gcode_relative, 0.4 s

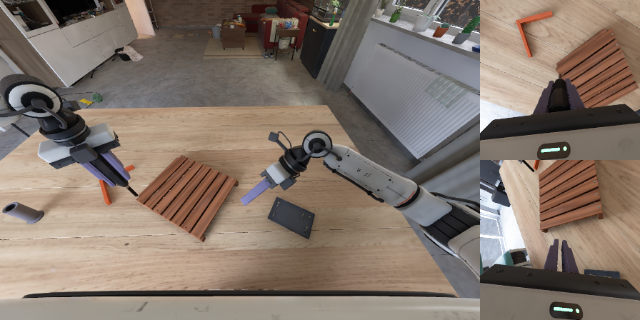R 375 -22 116, -19 63 -76, 61 -53 -59, 9. L 413 362 178, 0 -1 -100, 57 -82 1, 29. Base. Head 0 50. Camera 147 1 580, 64 0 -77, 0 -100 0

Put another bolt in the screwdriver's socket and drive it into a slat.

T1 G91 G1 X-7.2 Y-70.2 Z-1.8 A-24.3 B3.6 C-29.8 S9.7
T2 G91 G1 X-1.2 Y1.2 Z-10.8 A0.0 B0.0 C0.0 S0.0
